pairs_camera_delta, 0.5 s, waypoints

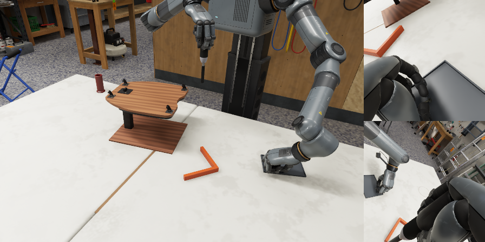R 78 -268 900, 1 88 47, 42 42 -81, 18, tips 9 30 122, 25 66 124, 6 63 124, -14 43 57. L 341 177 929, 11 73 68, 94 14 -30, 0, tips 17 -34 108, 25 -58 109, 6 -44 75, -13 -40 67. Base. Camera 1406, 2 -84 -54

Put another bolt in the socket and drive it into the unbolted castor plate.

R: position x=+24 y=+14 z=-32 rotation rx=-0.5 ry=+18.1 rz=+12.0 grip=-16 thumb thumb_x=+9 thumb_y=+34 thumb_z=-15 index index_x=-1 index_y=-14 index_z=-4 middle middle_x=+0 middle_y=-15 middle_z=-7 ring ring_x=+0 ring_y=-1 ring_z=+1 | L: position x=+1 y=+0 z=+0 grip=-1 thumb thumb_x=+0 thumb_y=+0 thumb_z=+0 index index_x=-1 index_y=+0 index_z=+0 middle middle_x=+0 middle_y=+0 middle_z=+0 ring ring_x=+0 ring_y=+1 ring_z=+0 | base forward=+0 left=+0 turn_left=+0.0
